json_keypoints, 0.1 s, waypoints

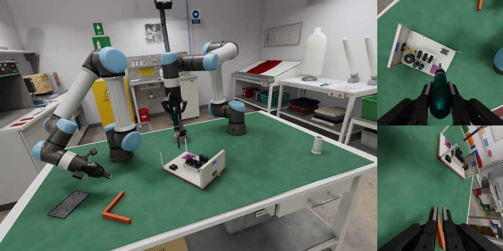R 393 -457 866, 16 79 -59, 58 41 71, 8. L 322 -86 1065, 0 -1 -100, -55 -84 1, 30. Camera 1167 -251 1360, -89 24 -38, 29 95 -8
{"right": {"points": [374.1, -552.5, 935.9, 384.8, -462.8, 855.6, 400.9, -451.4, 875.4]}, "left": {"points": [321.7, -85.0, 1185.3, 307.9, -106.6, 1065.5, 335.1, -65.0, 1065.2]}}

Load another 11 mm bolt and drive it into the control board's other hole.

{"right": {"points": [375.6, -556.9, 939.2, 386.7, -471.6, 854.3, 401.8, -457.6, 875.4]}, "left": {"points": [315.5, -67.3, 1181.9, 304.4, -84.2, 1062.0, 326.3, -50.7, 1061.9]}}
